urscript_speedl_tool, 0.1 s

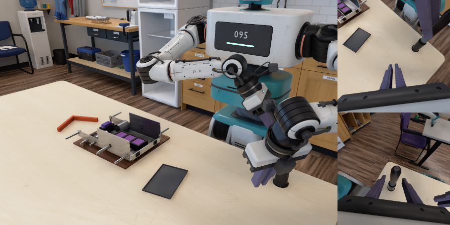R 341 411 708, 59 76 -28, -43 0 -90, 60. L 225 450 559, -1 90 44, 97 -11 24, 9. Base. Camera 577, 0 42 91, 100 1 0

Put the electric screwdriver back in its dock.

speedl(in_tool([0.001, 0.002, -0.166, 0.00, 0.00, 0.00]), a=5) # right
rq_move(136) # right
speedl(in_tool([0.000, 0.000, 0.000, 0.00, 0.00, 0.00]), a=5) # left
rq_move(236) # left
set_base([0.000, 0.000, 0.00])
